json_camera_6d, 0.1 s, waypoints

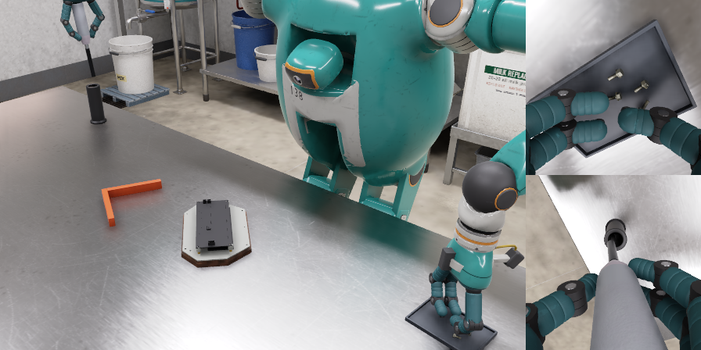R -490 -389 1490, 3 89 46, -88 24 -41, 19, tips 0 -18 143, 12 20 145, -12 17 145. L 291 227 837, -8 90 44, 11 45 -89, 7, tips 0 12 128, 12 -11 130, -12 -12 130. Base. Camera 608, -1 -88 -47
{"right": {"position": [-0.490, -0.389, 1.490], "rotation": [0.472, 0.396, -0.788, -0.881, 0.238, -0.408], "gripper": 0.019, "thumb": [0.000, -0.018, 0.143], "index": [0.012, 0.020, 0.145], "middle": [-0.012, 0.017, 0.145]}, "left": {"position": [0.291, 0.227, 0.837], "rotation": [0.991, 0.020, 0.132, 0.110, 0.445, -0.889], "gripper": 0.007, "thumb": [0.000, 0.012, 0.128], "index": [0.012, -0.011, 0.130], "middle": [-0.012, -0.012, 0.130]}, "base": [0.000, 0.000, 0.000]}

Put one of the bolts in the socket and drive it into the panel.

{"right": {"position": [-0.490, -0.390, 1.490], "rotation": [0.472, 0.397, -0.787, -0.881, 0.238, -0.408], "gripper": 0.005, "thumb": [0.000, 0.008, 0.131], "index": [0.012, -0.006, 0.134], "middle": [-0.012, -0.003, 0.136]}, "left": {"position": [0.292, 0.232, 0.840], "rotation": [0.991, 0.025, 0.132, 0.107, 0.446, -0.888], "gripper": 0.000, "thumb": [0.000, 0.004, 0.124], "index": [0.012, -0.004, 0.127], "middle": [-0.012, -0.005, 0.127]}, "base": [0.000, 0.000, 0.000]}
